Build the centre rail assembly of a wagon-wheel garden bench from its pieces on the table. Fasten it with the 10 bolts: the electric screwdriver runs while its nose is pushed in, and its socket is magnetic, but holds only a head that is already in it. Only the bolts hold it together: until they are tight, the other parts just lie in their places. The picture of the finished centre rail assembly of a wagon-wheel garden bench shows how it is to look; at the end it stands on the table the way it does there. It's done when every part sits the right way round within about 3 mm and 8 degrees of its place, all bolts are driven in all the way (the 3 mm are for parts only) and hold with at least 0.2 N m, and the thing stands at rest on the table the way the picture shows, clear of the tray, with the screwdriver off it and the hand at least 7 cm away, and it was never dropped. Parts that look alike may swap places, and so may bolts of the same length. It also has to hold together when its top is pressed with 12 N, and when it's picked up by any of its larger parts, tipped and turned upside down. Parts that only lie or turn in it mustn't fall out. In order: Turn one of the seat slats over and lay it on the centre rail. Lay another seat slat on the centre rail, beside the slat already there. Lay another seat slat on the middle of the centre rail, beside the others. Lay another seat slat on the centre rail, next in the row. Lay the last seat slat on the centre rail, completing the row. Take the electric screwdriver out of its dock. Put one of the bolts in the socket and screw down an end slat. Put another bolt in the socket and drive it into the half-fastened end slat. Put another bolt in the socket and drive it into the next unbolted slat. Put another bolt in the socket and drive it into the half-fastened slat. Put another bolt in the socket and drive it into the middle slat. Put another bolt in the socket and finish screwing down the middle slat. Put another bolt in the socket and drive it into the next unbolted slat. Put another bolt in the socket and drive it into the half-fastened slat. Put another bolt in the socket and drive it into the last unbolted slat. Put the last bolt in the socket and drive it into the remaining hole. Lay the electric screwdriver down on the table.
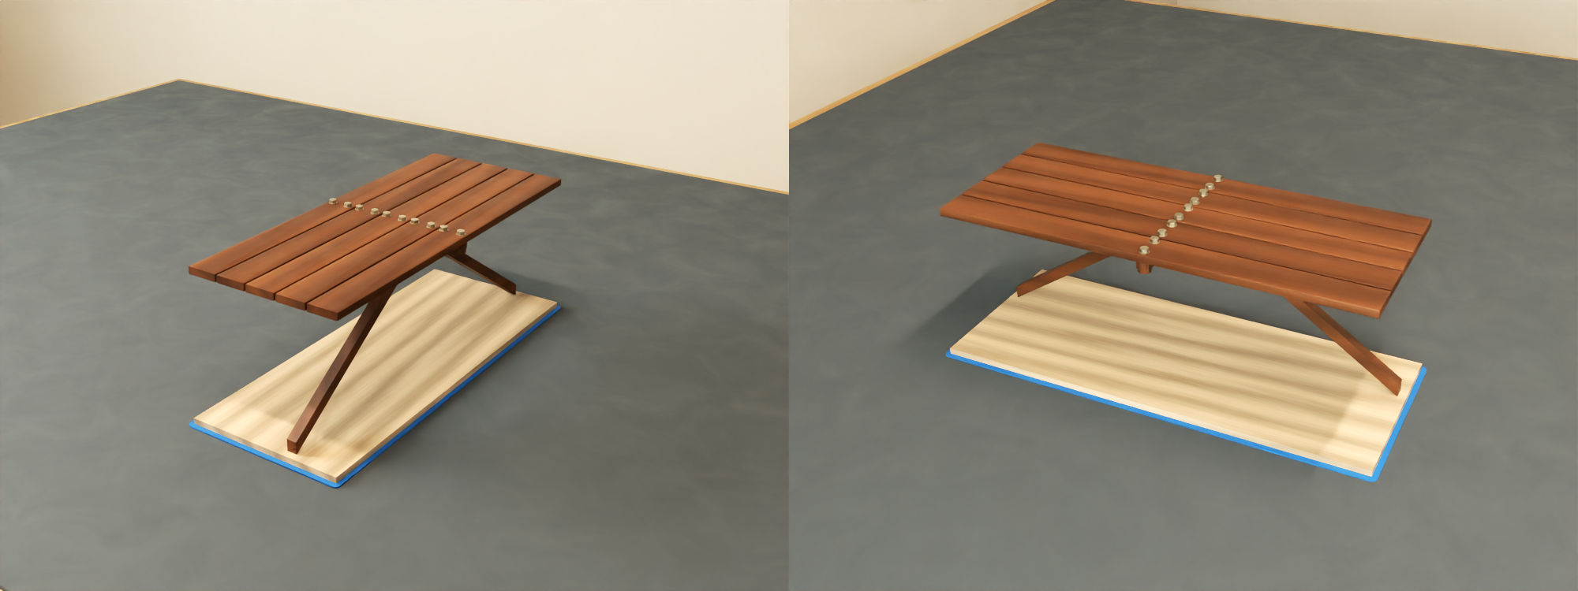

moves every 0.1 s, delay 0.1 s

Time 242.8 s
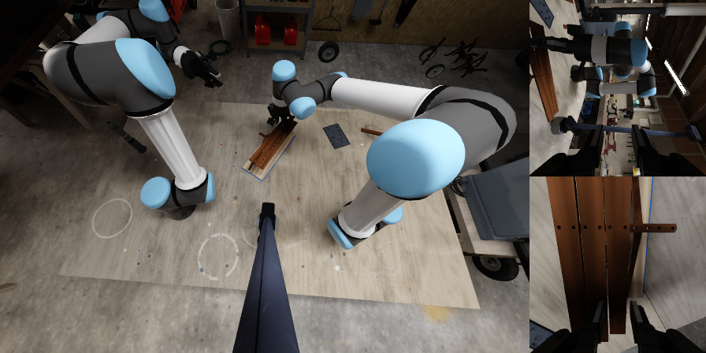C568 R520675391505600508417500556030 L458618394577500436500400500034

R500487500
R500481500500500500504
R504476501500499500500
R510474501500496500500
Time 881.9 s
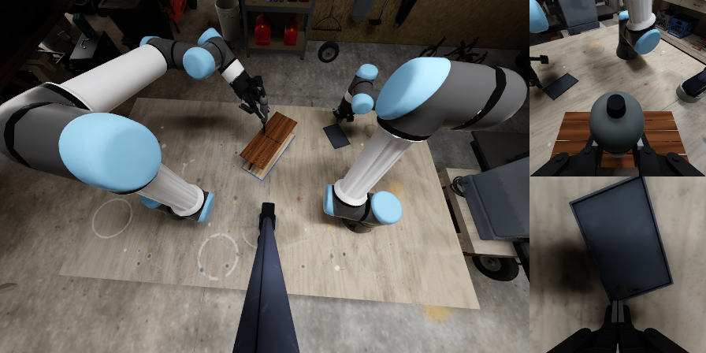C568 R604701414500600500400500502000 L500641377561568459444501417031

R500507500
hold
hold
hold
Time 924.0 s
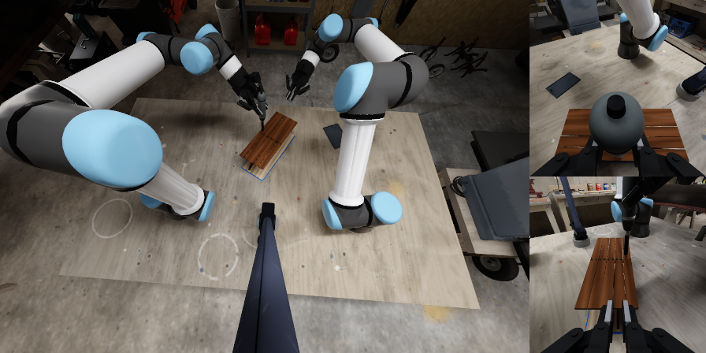C568 R531660416451550428417500556010 L498640379561568459444501417031

R499501498 L499500499
R497504495 L498502496
R494508491 L498504496
R490511487 L499503498
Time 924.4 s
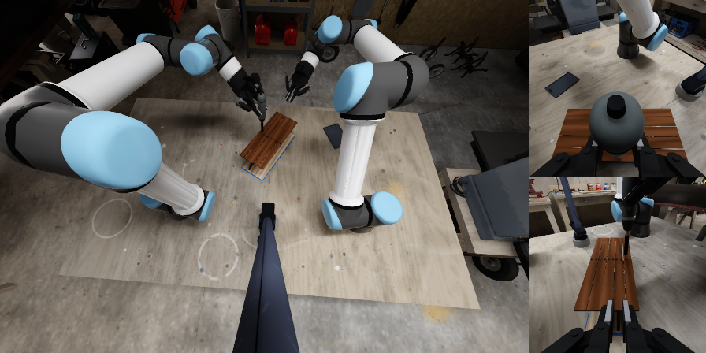C568 R529662414451550428417500556010 L498641378561568459444501417031

R488513483 L499502500
R486515480 L500502500
R486516479 L500502500
R487516480 L500502500
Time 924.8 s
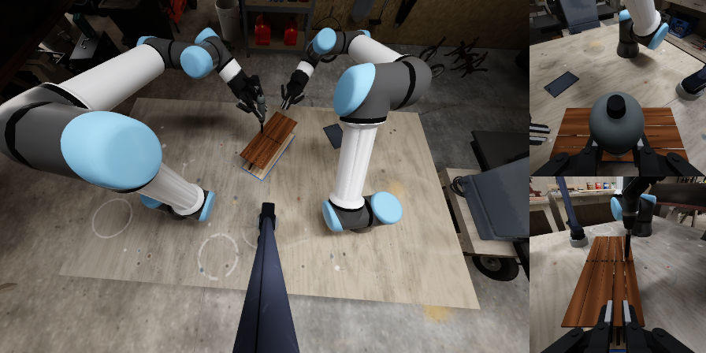C568 R523668406451549428417500556010 L498642378561568459444501417031

R490513484
R491511488 L500500500
R494509493
R498507496
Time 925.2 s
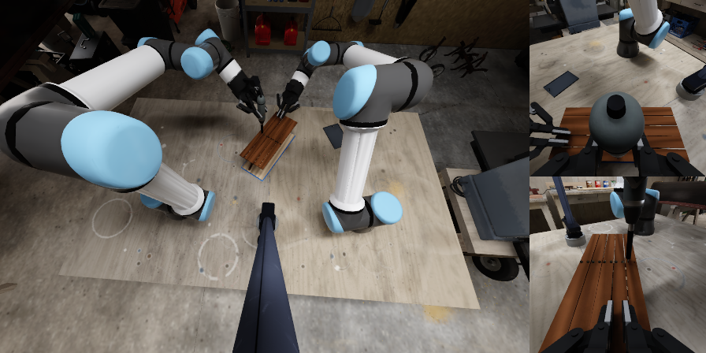C568 R519673400451549428417500556010 L498643378561568459444501417031

R499505498
R500504499
R500503500
hold
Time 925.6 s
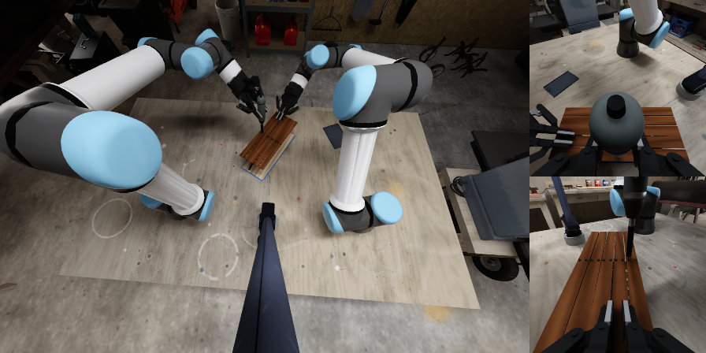C568 R519675400451549428417500556010 L498643378561568459444501417031

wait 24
L500500500
L500502500
L500503500
L500504500
L500503500
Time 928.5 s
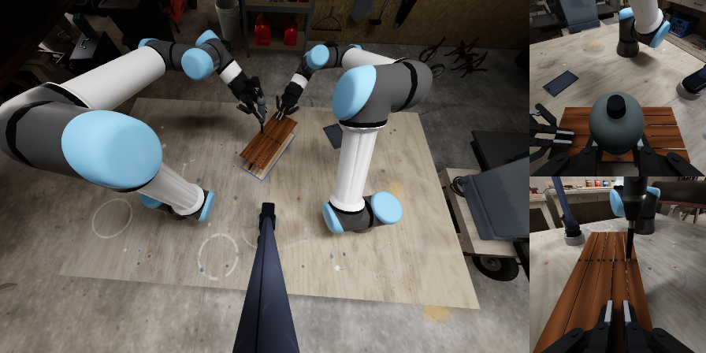C568 R519675400451549428417500556010 L498644378561568459444501417031

L500503500
L500504500
hold
hold
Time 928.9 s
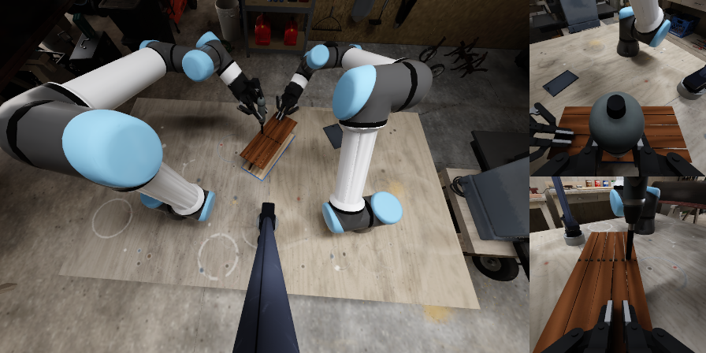C568 R519675400451549428417500556010 L498644378561568459444501417031

L500503500
hold
hold
hold
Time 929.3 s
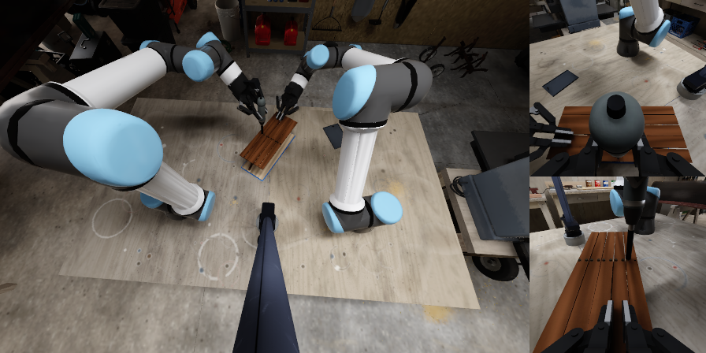C568 R519675400451549428417500556010 L498645378561568459444501417031

L500503500
hold
hold
L500503499
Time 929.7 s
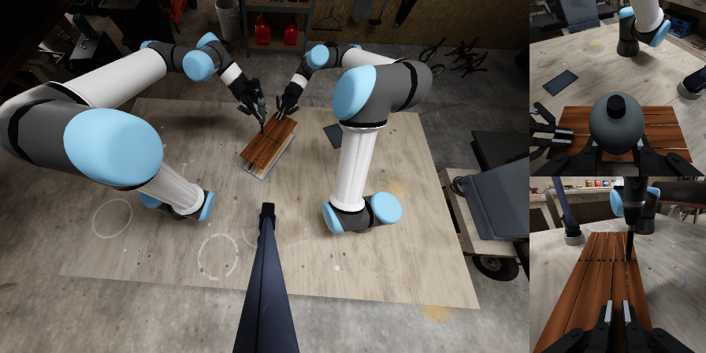C568 R519675400451549428417500556010 L498645378561568459444501417031

hold
hold
L500503500
hold
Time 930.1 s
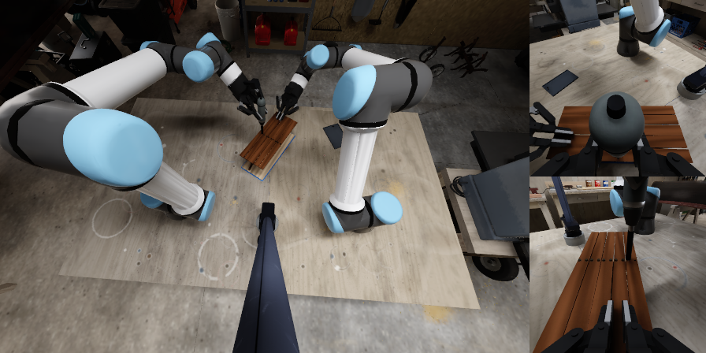C568 R519675400451549428417500556010 L498645378561568459444501417031

hold
L500503499
hold
hold
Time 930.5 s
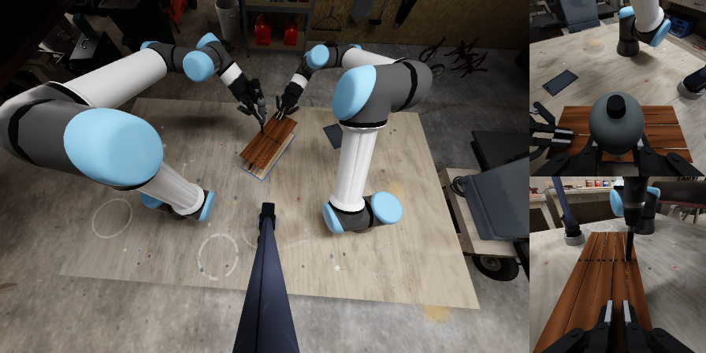C568 R519675400451549428417500556010 L498645378561568459444501417031

L500503500
hold
hold
L500503499
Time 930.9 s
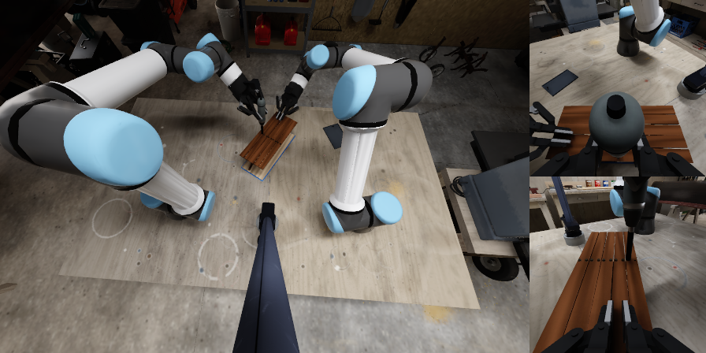C568 R519675400451549428417500556010 L498645378561568459444501417031

hold
hold
L500503500
hold
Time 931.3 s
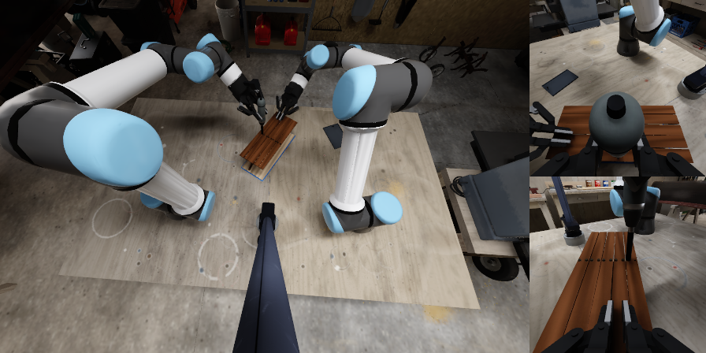C568 R519675400451549428417500556010 L498646378561568459444501417031

hold
hold
L500503499
hold
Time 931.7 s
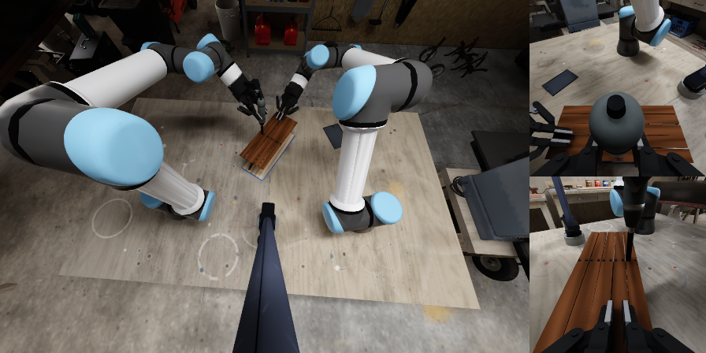C568 R519675400451549428417500556010 L498646378561568459444501417031

hold
L500503500
hold
hold
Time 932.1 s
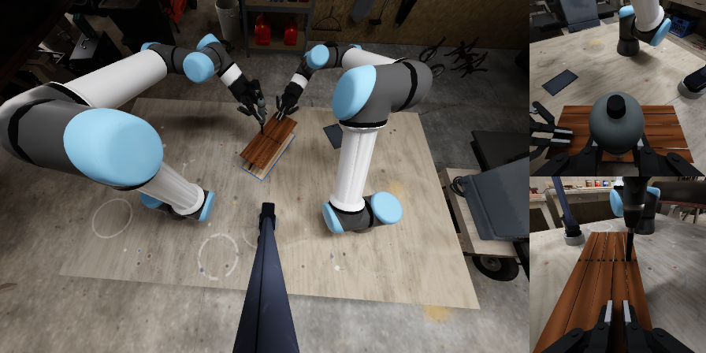C568 R519675400451549428417500556010 L498646378561568459444501417031

hold
hold
L500503500
hold
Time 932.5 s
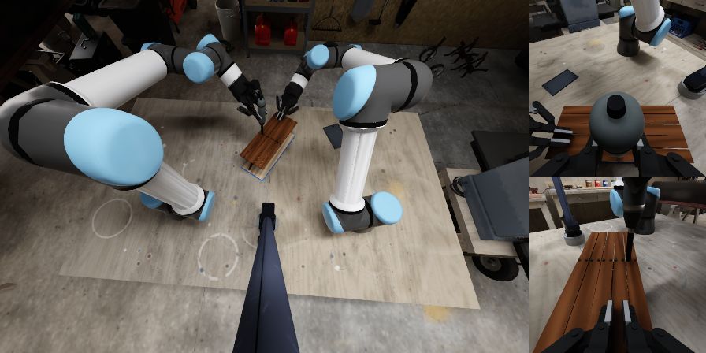C568 R519675400451549428417500556010 L498646378561568459444501417031

hold
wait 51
R500502500 L500501499
L500499499
L500497500
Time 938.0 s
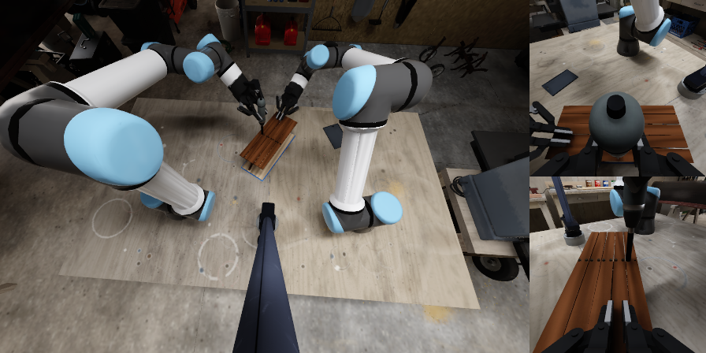C568 R519675400451549428417500556010 L498646378561568459444501417031

L500496500
L500494500
L500490500
L499490500
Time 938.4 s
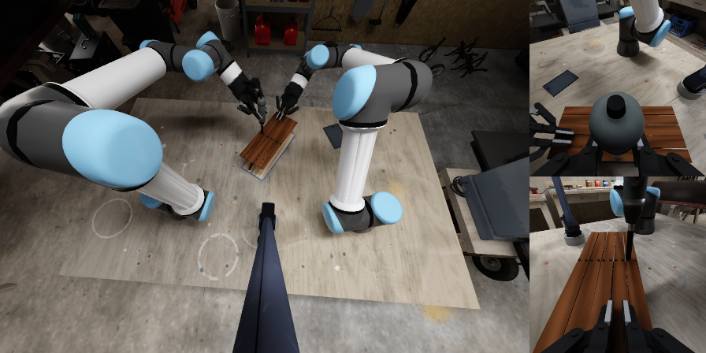C568 R519675400451549428417500556010 L498644378561568459444501417031

R501501501 L500492500
R502497503
R504493506
R506488509
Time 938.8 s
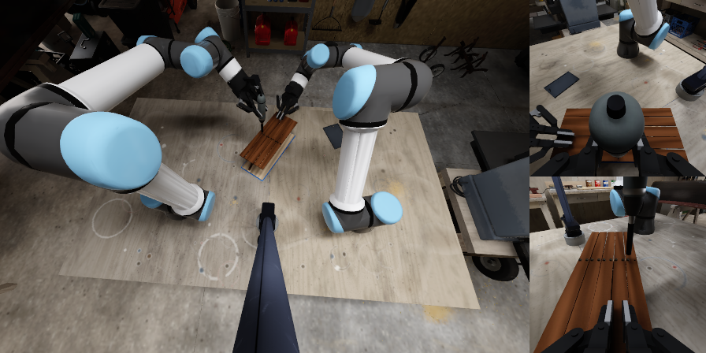C568 R520674401451549428417500556010 L498641378561568459444501417031

R510486512
R516485512502499499500
R523487511505498498500
R531492506509496496500
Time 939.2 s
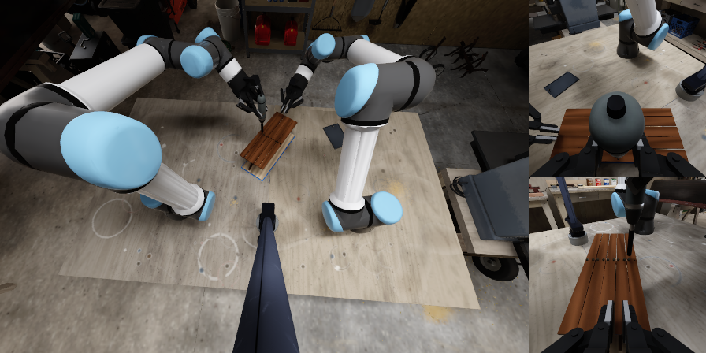C568 R525668406452552429417499556010 L498641378561568459444501417031

R538498501513495495500
R541501498515495494500
R543503497515495493500
R542503496515495492500
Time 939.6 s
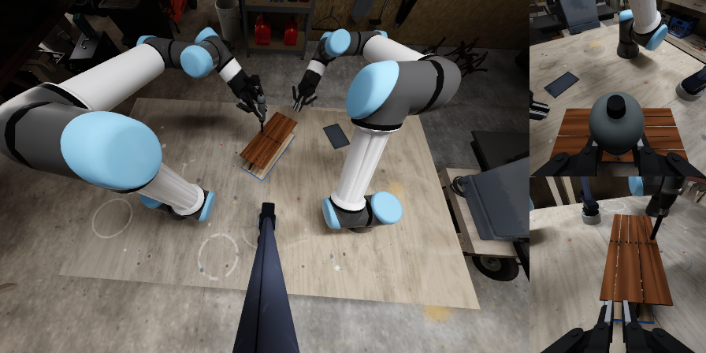C568 R542667406461567437413496550010 L498641378561568459444501417031

R543503496516495492500
R541503496516494493500 L499499500
R543503497516494492500
R542502497516494492500
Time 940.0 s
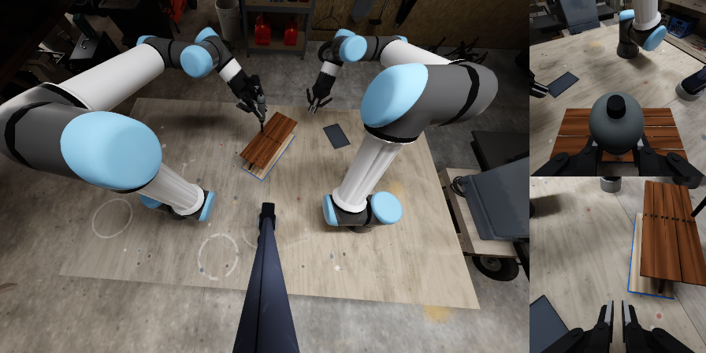C568 R560669404473583452409494542010 L498641378561568459444501417031

R542502497516494492500
R542502497516495492500
R542503497516495493500
R542503497516495493500
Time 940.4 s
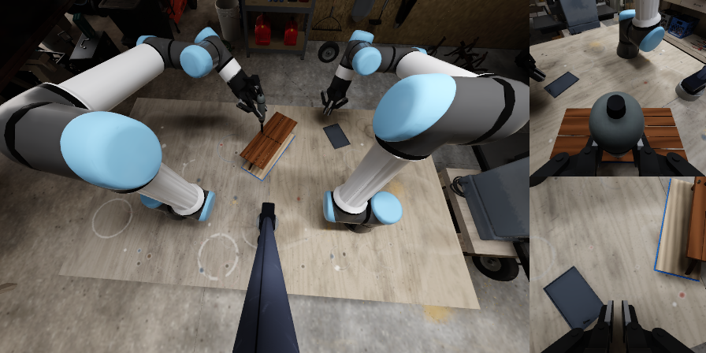C568 R579670403485594471406495534010 L498641378561568459444501417031

R541503497515495492500
R540503497515495492500
R537507497514495493500
R527515498510496495500
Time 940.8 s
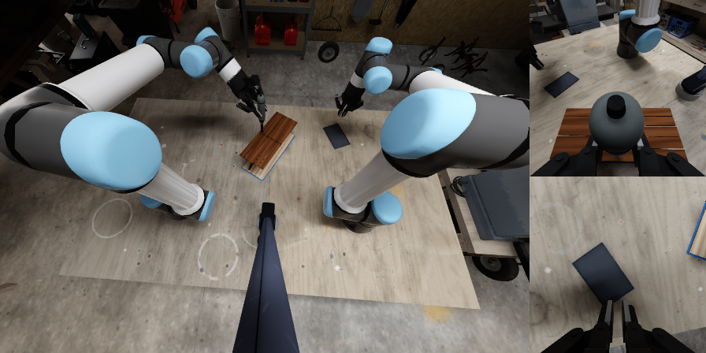C568 R596671402496600492404498526010 L498641378561568459444501417031

R517521498507498496500
R507523499
R501521500
R500517500
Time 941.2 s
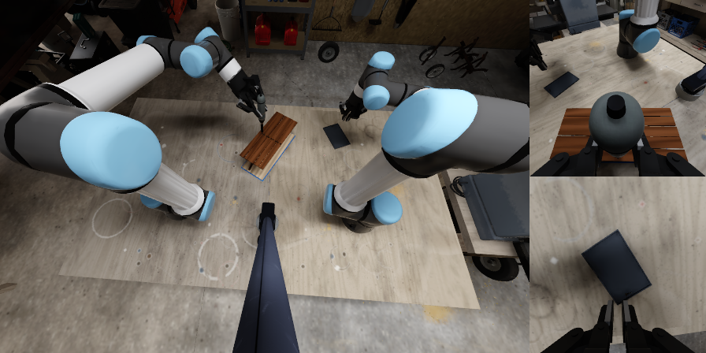C568 R603681401500600499403500524010 L498641378561568459444501417031

R500509500
R500504499
hold
R500500500
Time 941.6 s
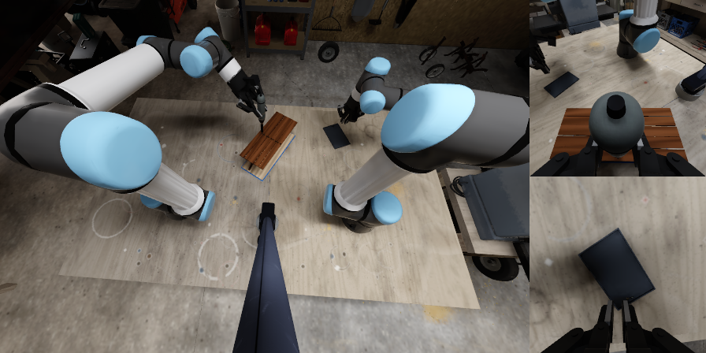C568 R603684401500600500403500524010 L498641378561568459444501417031

hold
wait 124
R500500500500500500490
R499501501500498500500
R499501501500495500500
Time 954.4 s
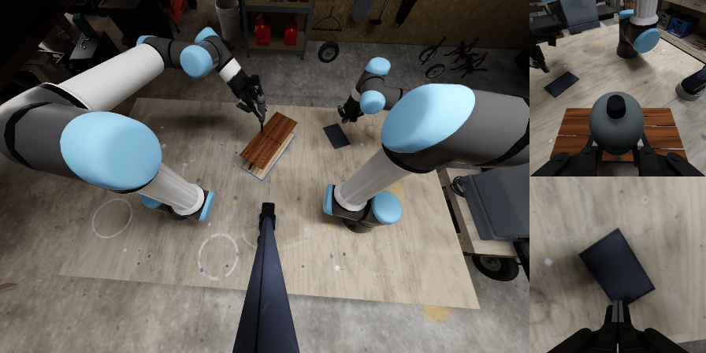C568 R603684401500600500403500522000 L498641378561568459444501417031

R499502502500491500500
R498502503500487500500
R497504504500482500500
R497505506500477500500
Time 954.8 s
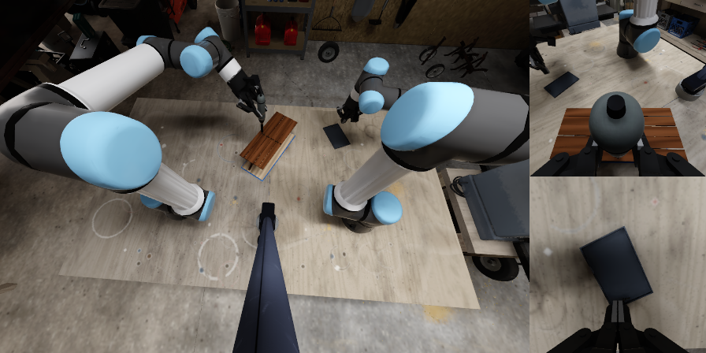C568 R602685402500600500400500504000 L498641378561568459444501417031

R497507506500473500500
R496507507500469500500
R495508508500466500500
R494508508500465500500
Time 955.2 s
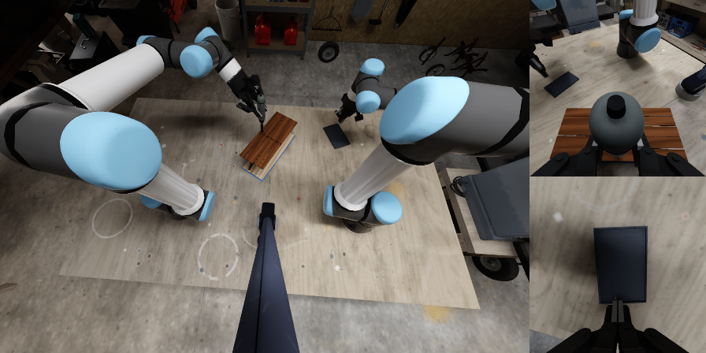C568 R600687405500600500406500465000 L498641378561568459444501417031

R494508508500464500500
R495508509500464500500
R496509509500465500500
R496508508501465501500
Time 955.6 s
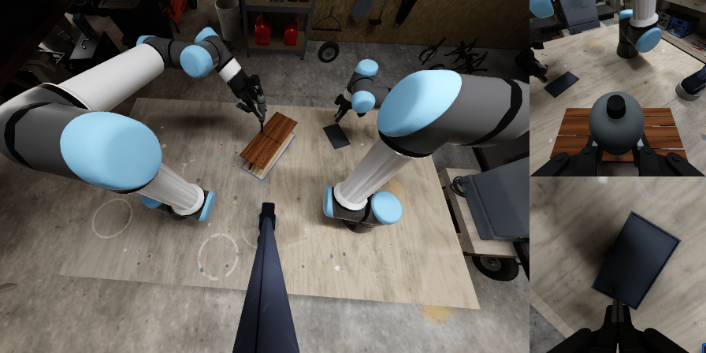C568 R598691409501600500438500422000 L498641378561568459444501417031

R495508507501468501500
R496510506500473500500
R497515504500481500500
R499520502500491500500
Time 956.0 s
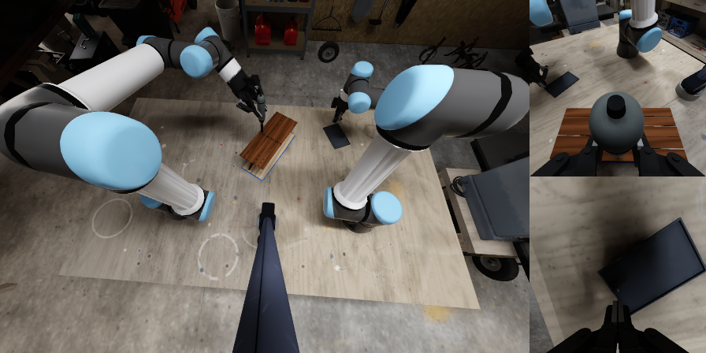C568 R596695411500600500478500402000 L498641378561568459444501417031

R500519500
R500514500
R500508500
hold
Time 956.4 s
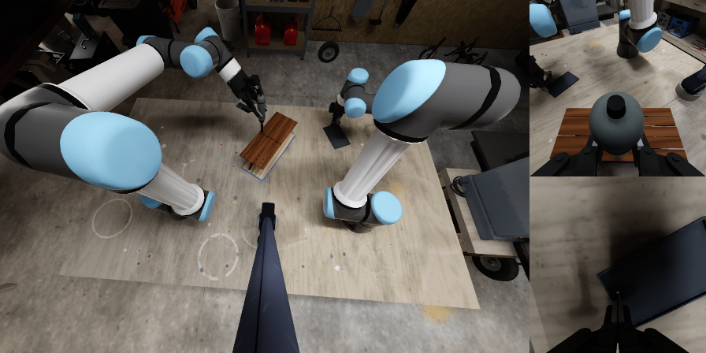C568 R596703412500600500483500402000 L498641378561568459444501417031

hold
hold
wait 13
R500502501
R500504501
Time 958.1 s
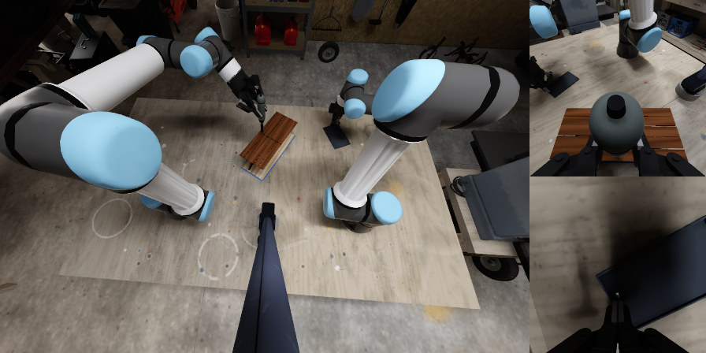C568 R596703412500600500482500402000 L498641378561568459444501417031

R499504501
R499503500
R502502499
R505501499
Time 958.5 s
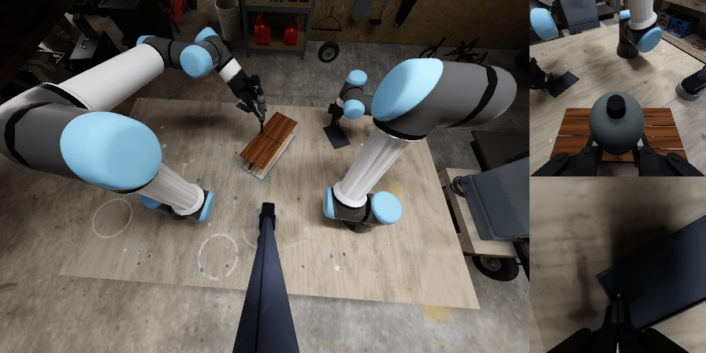C568 R596705412500600500482500402000 L498641378561568459444501417031

R506500499
R506500499
R507500499
R507500499
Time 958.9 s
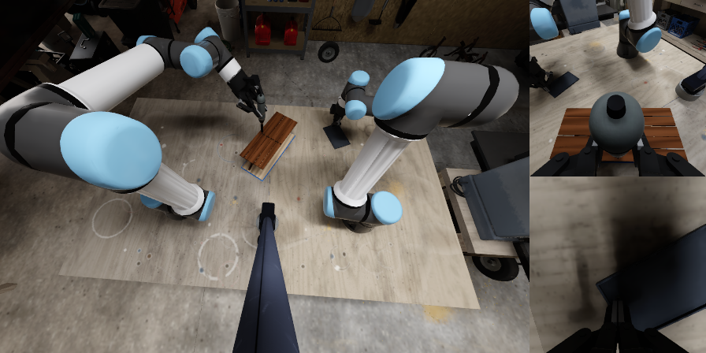C568 R599705411500600500482500402000 L498641378561568459444501417031

R506500499
R506500499
R507500499
R507500499
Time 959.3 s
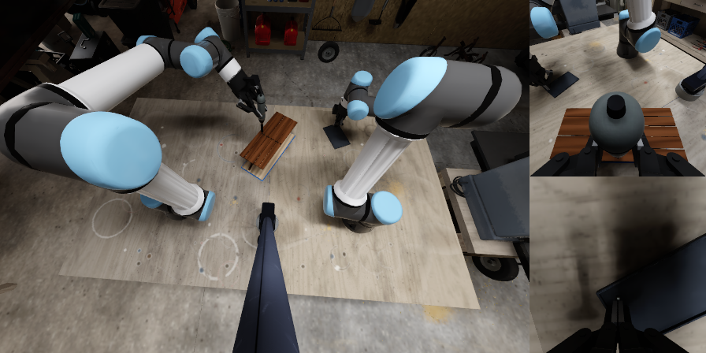C568 R602705411500600500482500402000 L498641378561568459444501417031

R504497499
R501493500
R500493500
R500497500
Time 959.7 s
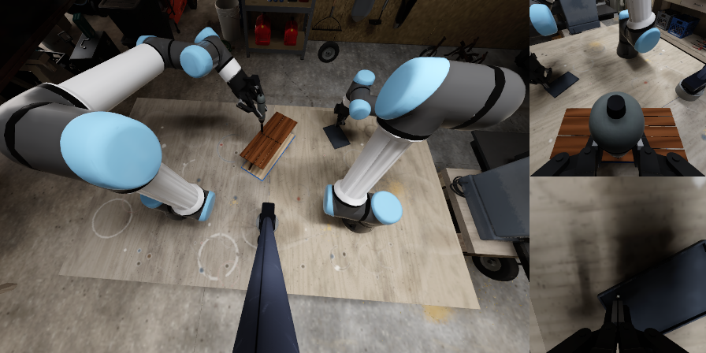C568 R603703411500600500482500402000 L498641378561568459444501417031

hold
hold
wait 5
R500498500
R500493500500500500514
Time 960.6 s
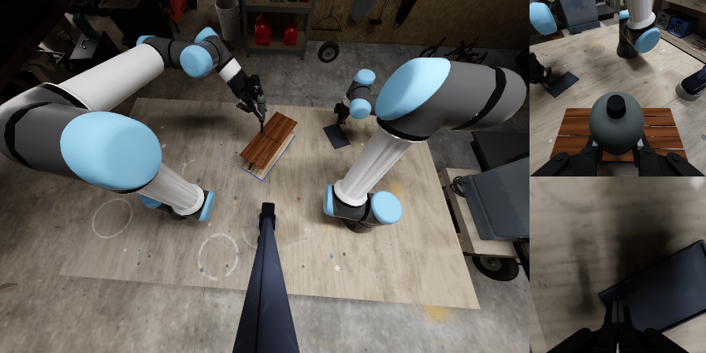C568 R603702411500600500482500402000 L498641378561568459444501417031

R500488500501499503510
R500485500502498508500
R501485499502497513500
R502487499502497517500
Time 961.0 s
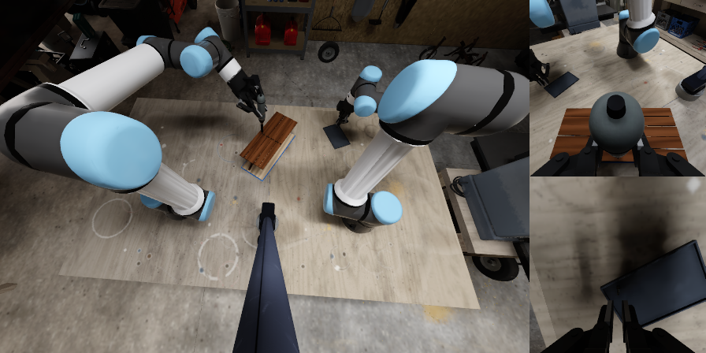C568 R603697411492600502484501401010 L498641378561568459444501417031

R501498500502497515500
R500512500
R500518500
R500514500
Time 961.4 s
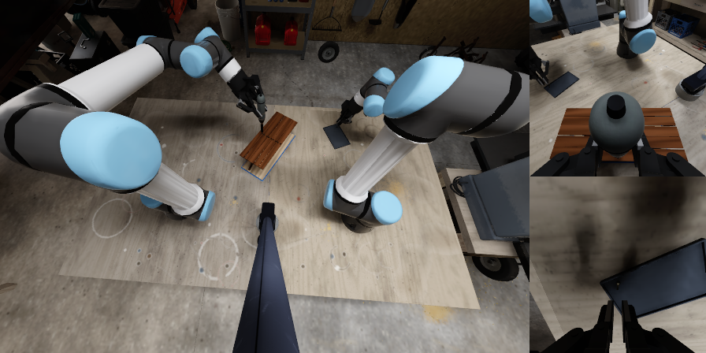C568 R603699410476597504488501401010 L498641378561568459444501417031

R500507500
R500503500
hold
hold
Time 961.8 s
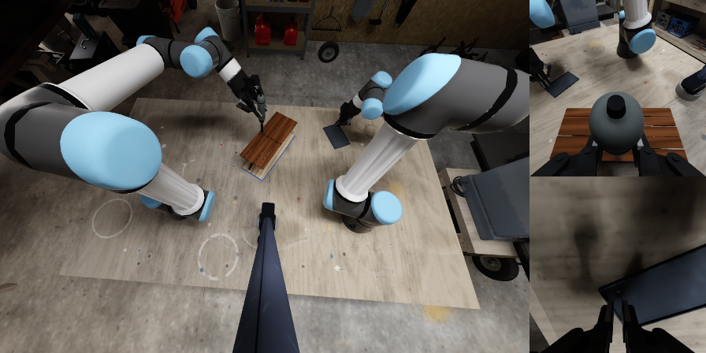C568 R603701410476597504487501401010 L498641378561568459444501417031

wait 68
R500501500500501500500
R499502500500502501500
R499503499500503501500
R500504499500504500500
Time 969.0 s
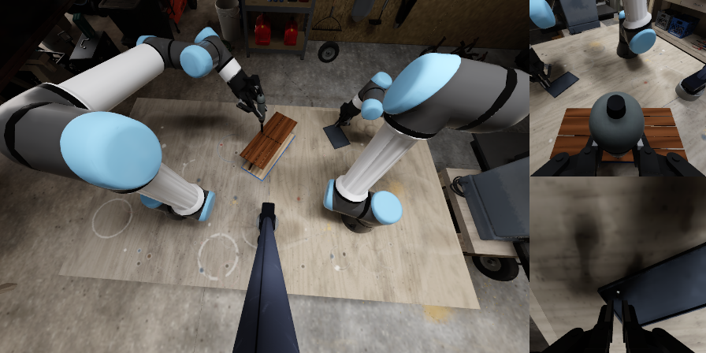C568 R603702410476597504485500401010 L498641378561568459444501417031

R500505500500503500500
R499506500
R500506500
R500505500
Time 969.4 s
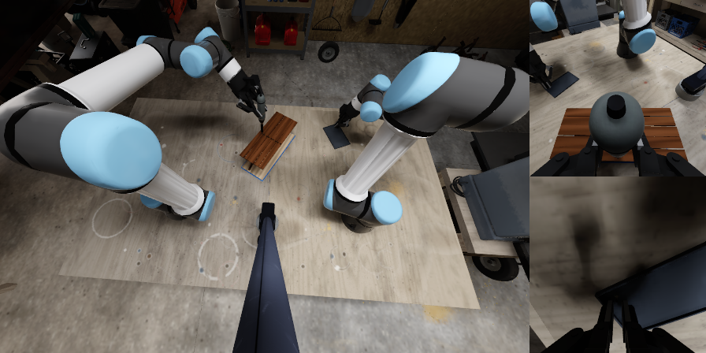C568 R603704410476597505482500402010 L498641378561568459444501417031

R500503500
hold
R500500500500500500490
hold
